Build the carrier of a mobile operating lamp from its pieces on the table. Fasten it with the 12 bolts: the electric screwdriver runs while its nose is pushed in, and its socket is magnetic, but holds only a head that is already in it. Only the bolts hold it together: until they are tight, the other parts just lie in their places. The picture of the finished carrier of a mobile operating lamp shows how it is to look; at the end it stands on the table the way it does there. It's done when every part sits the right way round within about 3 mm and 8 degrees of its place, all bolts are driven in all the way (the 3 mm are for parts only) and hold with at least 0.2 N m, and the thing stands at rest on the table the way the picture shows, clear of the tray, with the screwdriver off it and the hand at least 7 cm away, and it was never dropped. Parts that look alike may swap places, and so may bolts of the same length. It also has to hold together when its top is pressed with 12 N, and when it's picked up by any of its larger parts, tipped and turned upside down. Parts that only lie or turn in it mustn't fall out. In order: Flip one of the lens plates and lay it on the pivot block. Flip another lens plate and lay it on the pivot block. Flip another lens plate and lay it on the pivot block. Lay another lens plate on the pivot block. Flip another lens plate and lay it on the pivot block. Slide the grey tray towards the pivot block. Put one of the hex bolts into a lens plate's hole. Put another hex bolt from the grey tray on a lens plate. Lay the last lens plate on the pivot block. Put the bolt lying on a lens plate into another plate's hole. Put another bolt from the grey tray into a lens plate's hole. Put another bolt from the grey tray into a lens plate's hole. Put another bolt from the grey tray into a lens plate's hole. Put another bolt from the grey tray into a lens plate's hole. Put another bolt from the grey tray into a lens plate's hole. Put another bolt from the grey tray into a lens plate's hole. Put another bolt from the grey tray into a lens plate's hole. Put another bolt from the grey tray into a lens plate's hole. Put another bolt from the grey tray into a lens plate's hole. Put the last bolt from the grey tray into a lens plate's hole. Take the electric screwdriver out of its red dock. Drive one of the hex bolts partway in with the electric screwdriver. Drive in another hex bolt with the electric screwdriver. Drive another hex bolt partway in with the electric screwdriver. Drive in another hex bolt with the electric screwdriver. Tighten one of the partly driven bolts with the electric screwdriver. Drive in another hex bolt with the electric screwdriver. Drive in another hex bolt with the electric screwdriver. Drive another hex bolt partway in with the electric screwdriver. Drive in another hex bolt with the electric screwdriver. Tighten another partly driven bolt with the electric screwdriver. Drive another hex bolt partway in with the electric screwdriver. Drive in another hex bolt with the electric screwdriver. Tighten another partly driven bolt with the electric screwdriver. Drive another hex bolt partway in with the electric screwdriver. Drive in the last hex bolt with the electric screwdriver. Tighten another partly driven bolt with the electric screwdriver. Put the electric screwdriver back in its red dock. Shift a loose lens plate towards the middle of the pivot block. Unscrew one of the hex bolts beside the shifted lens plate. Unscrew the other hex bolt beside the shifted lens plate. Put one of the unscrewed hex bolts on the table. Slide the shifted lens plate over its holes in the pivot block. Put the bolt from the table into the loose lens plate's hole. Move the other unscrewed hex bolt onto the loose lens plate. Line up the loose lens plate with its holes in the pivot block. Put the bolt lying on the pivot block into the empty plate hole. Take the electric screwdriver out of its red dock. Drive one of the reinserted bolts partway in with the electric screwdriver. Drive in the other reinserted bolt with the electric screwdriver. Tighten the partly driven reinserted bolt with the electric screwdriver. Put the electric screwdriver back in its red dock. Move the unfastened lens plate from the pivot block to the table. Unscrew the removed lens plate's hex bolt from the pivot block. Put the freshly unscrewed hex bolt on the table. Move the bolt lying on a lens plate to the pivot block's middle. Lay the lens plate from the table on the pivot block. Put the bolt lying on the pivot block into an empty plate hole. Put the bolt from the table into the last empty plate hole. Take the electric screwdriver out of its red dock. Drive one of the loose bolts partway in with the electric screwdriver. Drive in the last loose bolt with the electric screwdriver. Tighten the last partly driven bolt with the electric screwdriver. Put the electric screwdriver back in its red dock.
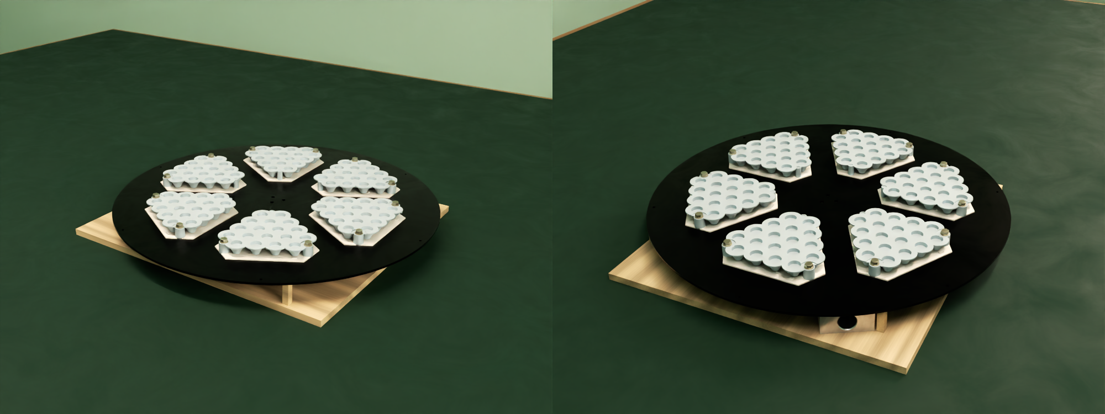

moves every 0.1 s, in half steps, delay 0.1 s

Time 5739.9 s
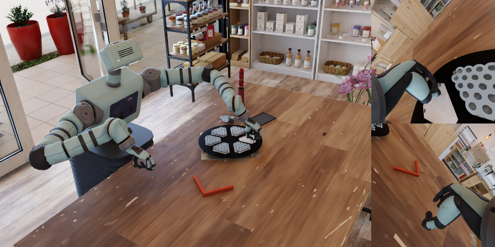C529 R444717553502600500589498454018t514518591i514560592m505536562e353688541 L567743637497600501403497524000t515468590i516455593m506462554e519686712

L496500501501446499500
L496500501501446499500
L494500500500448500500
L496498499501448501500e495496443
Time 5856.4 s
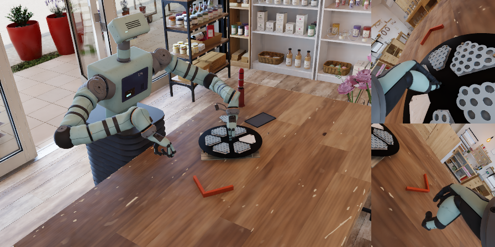C529 R463717574502600500589498454018t514518591i514560592m505536562e370683567 L540744643500600501508499600000t512463604i514457605m506464560e521706736

L497498503500522500500
L499498504500520500500
L499498504500520500500
L497498503500522500500
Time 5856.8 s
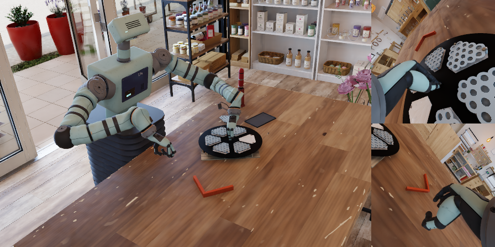C529 R463717574502600500589498454018t514518591i514560592m505536562e370683567 L539744643501600501524499597000t512463604i514457605m506464560e522705735

L497496503500522500500
L499498504500520500500
L499498504500520500500
L499498504500522500500
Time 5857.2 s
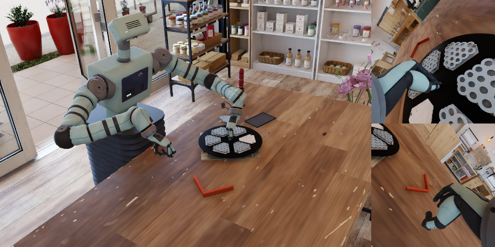C529 R463717574502600500589498454018t514518591i514560592m505536562e370683567 L539743643501600501540499592000t512463604i514457605m506464560e522704732

L499498504500522500500
L497498503500522500500
L497498503500522500500
L499498504500520500500
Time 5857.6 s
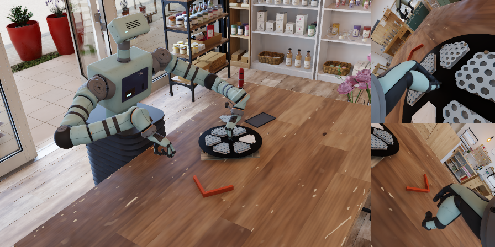C529 R463717574502600500589498454018t514518591i514560592m505536562e370683567 L538744643501600501555499583000t512463604i514457605m506464560e522703728

L499498504500520500500
L499496504500522500500
L499498504500522500500
L499498504500520500500
